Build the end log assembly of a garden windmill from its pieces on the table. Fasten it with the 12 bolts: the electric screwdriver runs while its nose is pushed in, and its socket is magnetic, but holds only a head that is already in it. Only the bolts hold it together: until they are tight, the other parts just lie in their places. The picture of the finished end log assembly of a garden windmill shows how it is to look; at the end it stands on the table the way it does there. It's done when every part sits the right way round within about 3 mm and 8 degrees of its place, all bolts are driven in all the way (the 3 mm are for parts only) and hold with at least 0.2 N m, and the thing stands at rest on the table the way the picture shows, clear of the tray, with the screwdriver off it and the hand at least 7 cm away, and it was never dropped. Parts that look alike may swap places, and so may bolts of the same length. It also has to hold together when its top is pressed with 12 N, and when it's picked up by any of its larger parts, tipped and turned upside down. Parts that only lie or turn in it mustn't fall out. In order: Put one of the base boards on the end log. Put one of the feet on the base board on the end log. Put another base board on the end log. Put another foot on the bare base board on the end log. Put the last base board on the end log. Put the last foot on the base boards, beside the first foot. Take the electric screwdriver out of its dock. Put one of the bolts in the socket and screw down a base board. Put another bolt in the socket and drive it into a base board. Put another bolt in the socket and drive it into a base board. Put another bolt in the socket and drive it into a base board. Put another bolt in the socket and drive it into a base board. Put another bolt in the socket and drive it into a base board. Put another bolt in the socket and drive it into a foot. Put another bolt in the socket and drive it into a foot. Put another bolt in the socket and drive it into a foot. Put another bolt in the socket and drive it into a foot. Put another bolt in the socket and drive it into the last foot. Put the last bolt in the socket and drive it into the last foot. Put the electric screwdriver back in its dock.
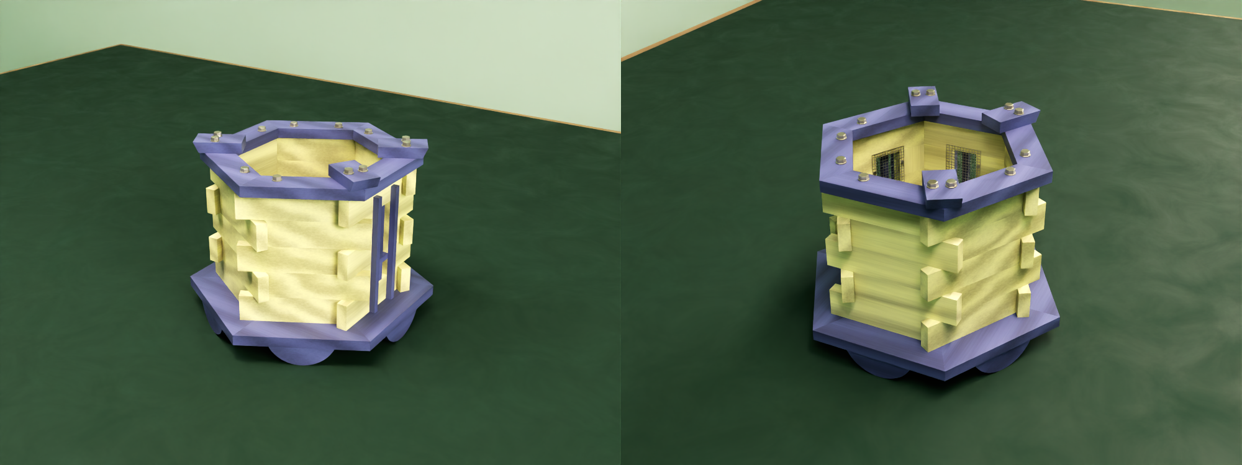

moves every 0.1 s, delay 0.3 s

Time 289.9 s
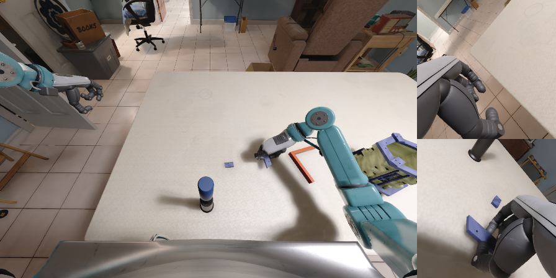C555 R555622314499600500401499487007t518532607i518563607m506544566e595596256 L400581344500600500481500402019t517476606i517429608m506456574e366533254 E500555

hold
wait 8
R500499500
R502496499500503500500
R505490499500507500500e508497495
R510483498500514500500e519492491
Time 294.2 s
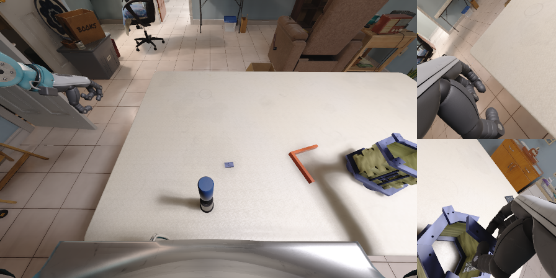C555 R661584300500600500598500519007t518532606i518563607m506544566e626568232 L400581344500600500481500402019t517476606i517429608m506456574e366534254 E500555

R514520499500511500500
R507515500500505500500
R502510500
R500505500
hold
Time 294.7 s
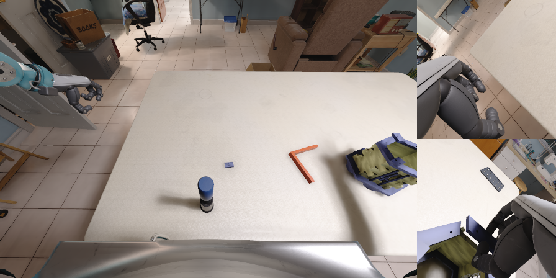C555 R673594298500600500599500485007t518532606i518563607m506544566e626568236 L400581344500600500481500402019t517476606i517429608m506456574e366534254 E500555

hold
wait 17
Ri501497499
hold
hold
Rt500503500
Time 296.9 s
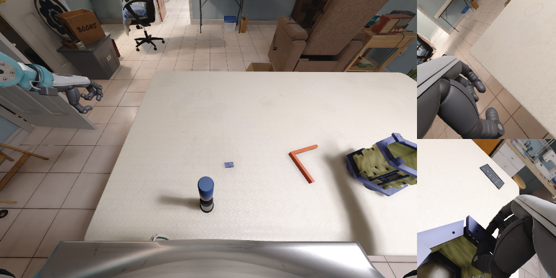C555 R674596299501600500599499485007t518532606i518563607m506544566e626569236 L400581344500600500481500402019t517476606i517429608m506456574e366534254 E500555

hold
hold
hold
hold
hold
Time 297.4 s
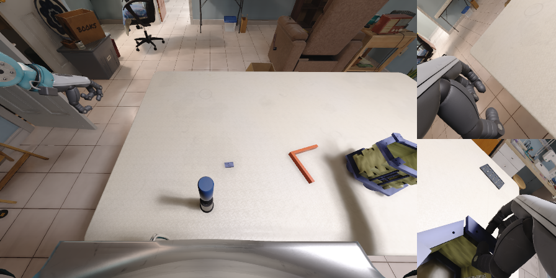C555 R674596299501600500599499485007t518532607i518563607m506544566e626569236 L400581344500600500481500402019t517476606i517429608m506456574e366534254 E500555

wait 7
R499501500
R499503500500501499500
R499504500
R498503500501500499500
R498502500
R498501500
hold
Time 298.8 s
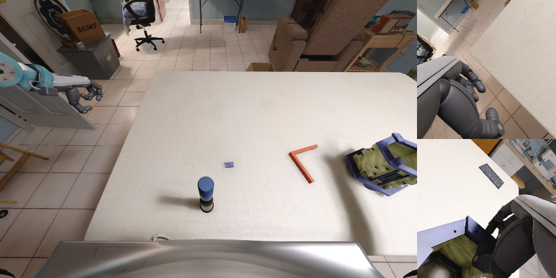C555 R673597299502600500599498484007t518532607i518563607m506544566e625570236 L400581344500600500481500402019t517476606i517429608m506456574e366534254 E500555

hold
hold
Rt501503499
hold
hold
Ri500497499
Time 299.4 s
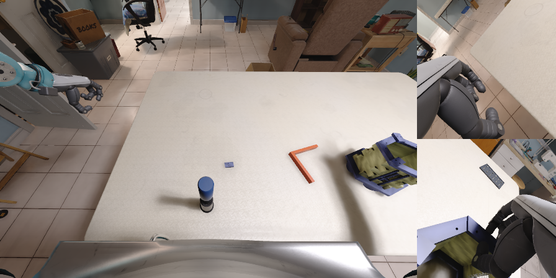C555 R673598299502600501599498485007t518532607i518563607m506544566e625570235 L400581344500600500481500402019t517476606i517429608m506456574e366534254 E500555

hold
Rt500503498
hold
hold
hold
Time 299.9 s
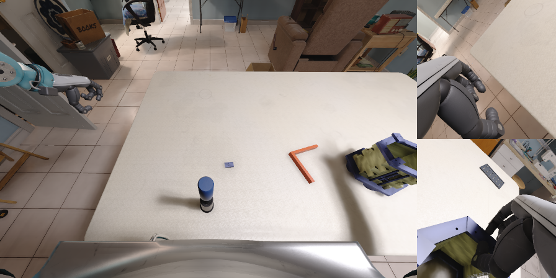C555 R673598299502600501599498485006t518532607i518562607m506544566e625570235 L400581344500600500481500402019t517476606i517429608m506456574e366534254 E500555

hold
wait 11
Rt500503499
hold
hold
hold
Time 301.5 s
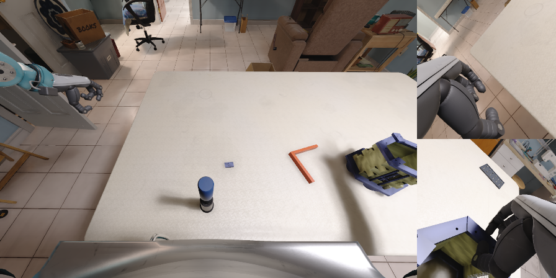C555 R673598299502600501599498485006t518532606i518562607m506544566e625570235 L400581344500600500481500402019t517476606i517429608m506456574e366534254 E500555

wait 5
R499500500
R499501500
R499502500i501497499
hold
R499502500i500497499
hold
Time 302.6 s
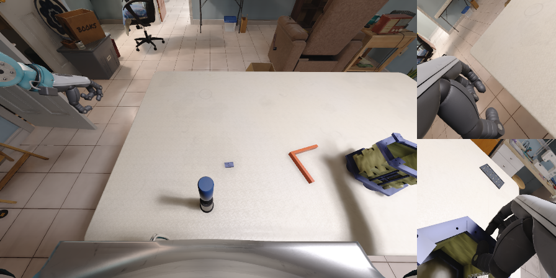C555 R673598299502600501599498485006t518533606i518562607m506544566e625571235 L400581344500600500481500402019t517476606i517429608m506456574e366534254 E500555

R500503500
R500504500
R500503500
hold
hold
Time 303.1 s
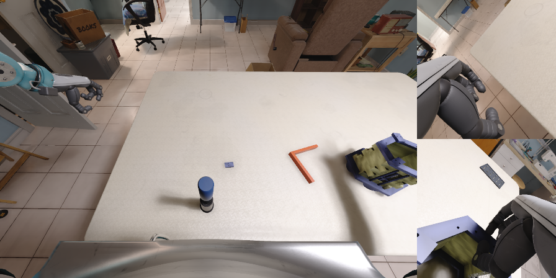C555 R672598299502600501599498485005t518533606i518562607m506544566e625571235 L400581344500600500481500402019t517476606i517429608m506456574e366534254 E500555

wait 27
Rt500501500i500499500
Rt500499500i500501500
hold
Rt500497500i500502500
Rt500495501i500504500m500500502
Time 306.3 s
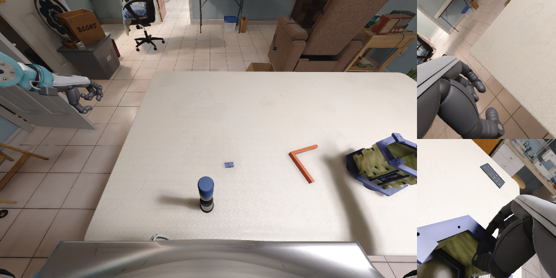C555 R672599299502600501599498485005t518533606i518562607m506544566e625571235 L400581344500600500481500402019t517476606i517429608m506456574e366534254 E500555

Rt499495501i499504500m500499505
Rm500500506
Ri500501500m500500506
Rt500497500i500503500
hold
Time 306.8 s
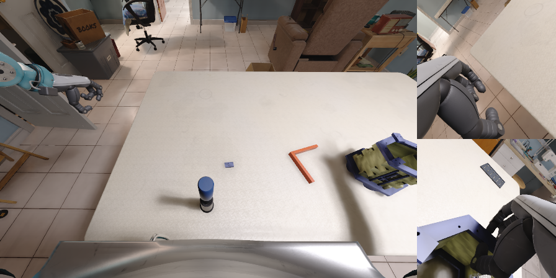C555 R672599299502600501599498485012t518528607i517566608m506543569e625571235 L400581344500600500481500402019t517476606i517429608m506456574e366534254 E500555

Rm500500501
hold
Rm500500501
hold
hold
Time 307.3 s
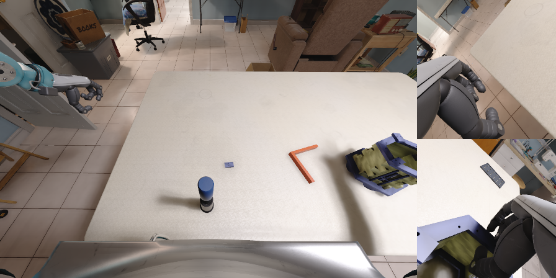C555 R672599299502600501599498485017t517525607i517570608m506544574e625571235 L400581344500600500481500402019t517476606i517429608m506456574e366534254 E500555

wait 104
R500499500 L502500499500501500500
R500496500 L505500498500504500500
R500492500 L510500496500509500500
R499487501500499500500 L518500493500516500500
R495483503499497500500 L525499490500521500500
R488482507499492500500e504491499 L531500488500526500500
R480483512500485500500 L535501487500529500500
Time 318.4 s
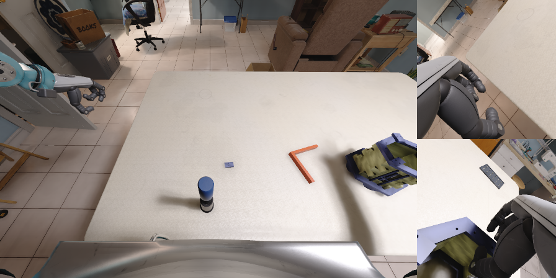C555 R672596299502600501599498485017t517525607i517570608m506544574e625570236 L405581343500600500468500405019t517476606i517429608m506456574e366534254 E500555

R472485517500478500500 L537500487500529500500
R466488521500474501500 L536500487499529500500
R463489523500472501500 L535500488499530499500
R462489524500470501500 L535500488500530499500
R461489523499470501500 L534500487500530500500
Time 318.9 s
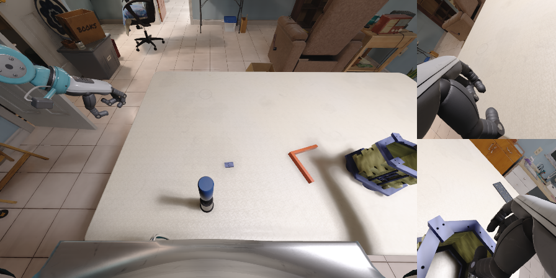C555 R662588305502600500599497511017t517525607i517570608m506544574e626568235 L421581337500600501430500429019t517476606i517429608m506456574e368534258 E500555

R460490523500470501500 L534501487500530500500e512499523
R460491524500469501500e503493505 L534502487499529500500
R460493524500469501500 L534504487500529500500
R460495524500470501500 L533509487500530500500
R459497524500470501500 L532514488500530500500
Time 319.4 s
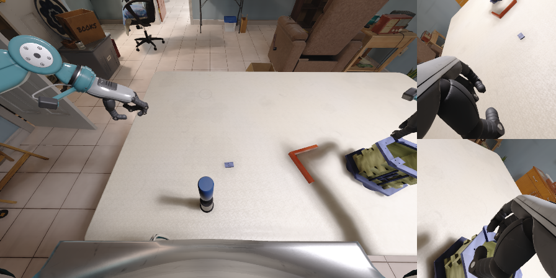C555 R640582319501600500576499565017t517525607i517570608m506544574e627566237 L441581329500600500402500481019t517476606i517429608m506456574e374535271 E500555

R458500524500469501500 L532517488499529500500
R458501524500469501500 L532518488499529500500
R459501525500470502500 L532520488500529499500
R462501525500471502500 L532520487500529499500e532509525
R465501522500474501500 L531521486500530500500
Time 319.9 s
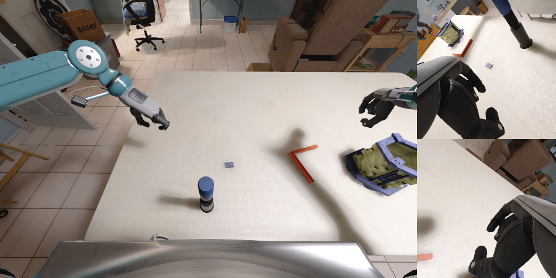C555 R618581331501600499530500596017t517525607i517570608m506544574e628563244 L458589322500600500407500536019t517476606i517429608m506456574e386540285 E500555

R472500518501479501500 L530520487500530500500
R480500513501485501500 L530520488500529500500
R488500508500491501500 L531518489501529500500
R495500503500496500500 L532518489501529500500e546507518
L531518490500528500500
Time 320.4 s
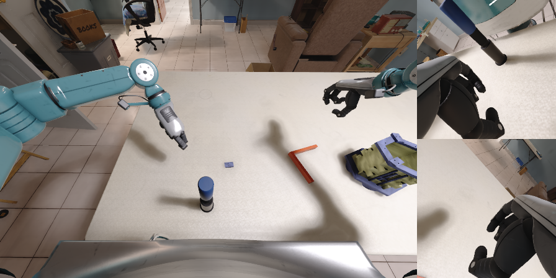C554 R604582342500600499487501599017t517525607i517570608m506544574e625565257 L477601316500600499439501579019t517476606i517429608m506456574e408547298 E500555

R500500500 L527515492500525500500
L521512493500520500500
L514509495501514500500
L509506497501509500500
hold
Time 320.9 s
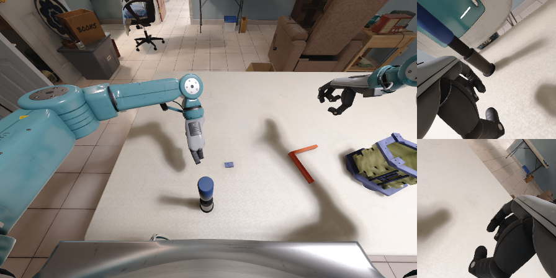C555 R600581342500600499484501599017t517525607i517570608m506544574e622565257 L490608311500600499482501598019t517476606i517429608m506456574e428550304 E500555

hold
hold
L500500500
hold
B500494500
B500481500
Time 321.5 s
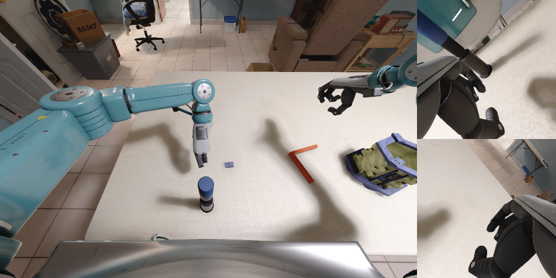C555 R600581342500600499484501599017t517525607i517570608m506544574e622565257 L492610310500600500490500600019t517476606i517429608m506456574e432551304 E500555

B500465500
B499454500
B499449500
B499453500
B500463500
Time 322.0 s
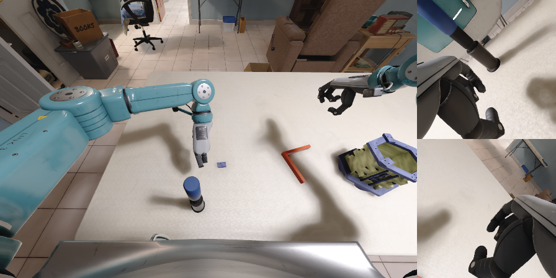C554 R603584344500600499484501599017t517525607i517570608m506544574e623568259 L495612312501600500490500600019t517476606i517429608m506456574e432553306 E500555

B500478500
hold
hold
hold
hold
